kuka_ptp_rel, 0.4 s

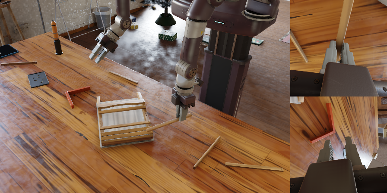R joints 32 40 56 84 -15 -46 -90, 466 -393 205, 69 -21 -69, 66 -20 73, 28. L joints -12 68 18 85 -2 7 -7, 439 110 107, 1 0 -100, -35 -94 -1, 13. Torso joints 898. Base. Camera 1187 579 825, -61 -54 -58, -67 74 0

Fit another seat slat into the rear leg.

R: PTP_REL {A1 2.88, A2 7.46, A3 2.64, A4 -7.66, A5 12.81, A6 -14.41, A7 20.41}
L: PTP_REL {A1 -8.37, A2 8.49, A3 -7.45, A4 -15.04, A5 -0.52, A6 14.47, A7 1.45}
L: GRIP(0.0)
